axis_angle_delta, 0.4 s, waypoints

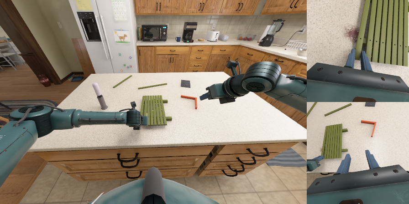R 491 -248 261, 64 11 -76, 17 -98 0, 45. L 525 84 41, 57 -1 -82, -1 -100 0, 17. Base. Head 0 39. Camera 115 0 536, 78 0 -63, 0 -100 0

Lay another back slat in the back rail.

right position: 0.0 0.0 0.0
left position: -0.1 0.1 0.2; rotation: -0.23 0.92 -0.30 0.7; gripper: 3.2
base: 0.0 0.0 0.0
head: 0.7 0.0
